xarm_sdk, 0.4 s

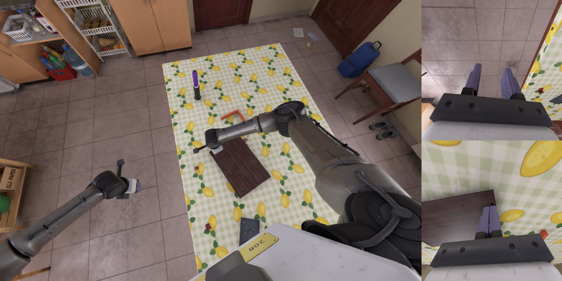R 437 -176 50, 1 -8 -100, 100 7 0, 0. L 419 260 158, 0 -1 -100, -42 -91 0, 40. Base. Camera 209 -27 873, 32 -17 -93, -48 -88 0
right.set_servo_cartesian([436.8, -175.8, 49.8, 179.9, 4.8, 94.2])
right.set_gripper_position(0)
left.set_servo_cartesian([418.6, 259.8, 158.4, 179.7, -0.2, -24.8])
left.set_gripper_position(362)
base.move(0.0, 0.0, 0.0)

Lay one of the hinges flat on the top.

right.set_servo_cartesian([437.8, -176.7, 40.9, 179.8, 4.8, 94.1])
left.set_servo_cartesian([418.8, 259.8, 158.4, 179.7, -0.2, -24.8])
base.move(-0.2, 0.1, 0.0)
